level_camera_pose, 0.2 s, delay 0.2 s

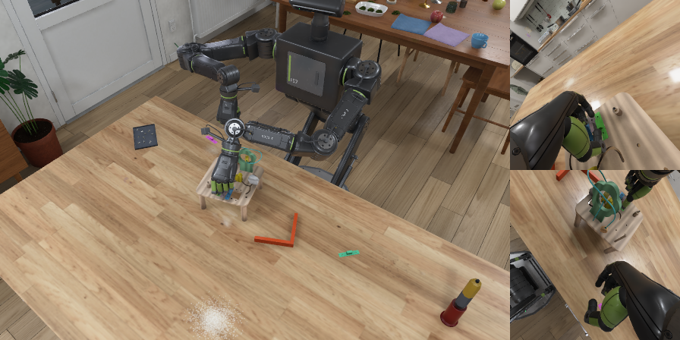R -92 986 1220, 14 87 48, -25 50 -83, 14, tips 17 27 107, 17 68 108, 6 44 74, -10 40 66, -21 39 60. L -133 1023 915, 0 100 0, 36 0 93, 14, tips 18 -27 107, 17 -67 108, 7 -44 74, -10 -41 66, -21 -39 59. Base. Camera 1890, -1 71 70, 100 2 0
R477746555514587548475550417014t500500500i500500500m500500500r500500500l500500500 L467756479500600500536500593014t500500500i500500500m500500500r500500500l500500500 B500500500

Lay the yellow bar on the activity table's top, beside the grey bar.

Rm500499499r500500499 L468753478500600500536500593014l500500499
